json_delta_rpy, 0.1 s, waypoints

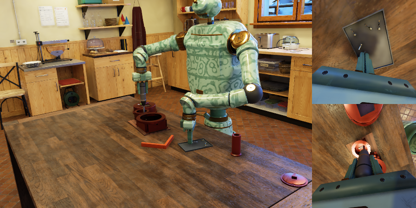R 394 -246 191, 1 0 -100, -94 33 -1, 36. L 396 201 15, -1 -1 -100, 76 66 -1, 2. Base. Camera 1233 1223 615, -51 -81 -29, -83 55 -6

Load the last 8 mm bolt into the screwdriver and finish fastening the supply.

{"right": {"position": {"x": -0.6, "y": 0.0, "z": -2.0}, "rotation": {"roll": 0.2, "pitch": 0.6, "yaw": 0.0}, "grip": 0.23}, "left": {"position": {"x": 0.0, "y": -0.2, "z": 0.3}, "rotation": {"roll": 0.5, "pitch": 0.7, "yaw": -0.2}, "grip": 0.00}, "base": {"forward": -0.1, "left": 0.0, "turn_left": 0.0}}
